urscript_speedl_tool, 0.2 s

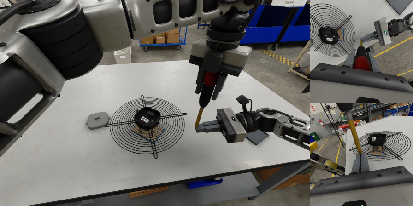R 151 359 295, -98 22 2, 2 0 100, 2. L 140 208 296, 0 100 0, 79 0 -62, 35. Base. Head 0 40. Camera 1248, 0 64 77, 100 0 0

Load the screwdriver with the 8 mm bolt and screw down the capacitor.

speedl(in_tool([-0.004, 0.007, 0.001, 0.00, 0.00, 0.00]), a=5) # right
rq_move(255) # right
speedl(in_tool([0.000, -0.002, -0.001, 0.01, 0.00, 1.19]), a=5) # left
rq_move(198) # left
set_base([0.000, 0.000, 0.00])
set_head([0.00, 0.00])
